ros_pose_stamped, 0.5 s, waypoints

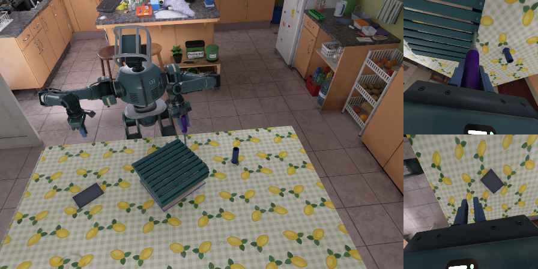R 390 -351 351, 0 0 -100, 99 -17 0, 14. L 504 156 346, 36 11 -93, -30 95 0, 31. Base. Camera 1519 -70 1283, -69 22 -70, 32 95 -2
right_pose: {position: {x: 0.3901, y: -0.3514, z: 0.3508}, orientation: {x: 0.765, y: 0.644, z: 0.002, w: 0.001}}
right_gripper: {position: 0.0138}
left_pose: {position: {x: 0.5036, y: 0.1557, z: 0.3458}, orientation: {x: -0.150, y: 0.970, z: 0.028, w: 0.188}}
left_gripper: {position: 0.0305}
base: {forward: 0.0000, left: 0.0000, turn_left: 0.000}

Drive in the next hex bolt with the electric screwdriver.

right_pose: {position: {x: 0.3899, y: -0.3515, z: 0.3508}, orientation: {x: 0.765, y: 0.644, z: 0.002, w: 0.001}}
left_pose: {position: {x: 0.4956, y: 0.1528, z: 0.3433}, orientation: {x: -0.150, y: 0.970, z: 0.028, w: 0.188}}
left_gripper: {position: 0.0008}
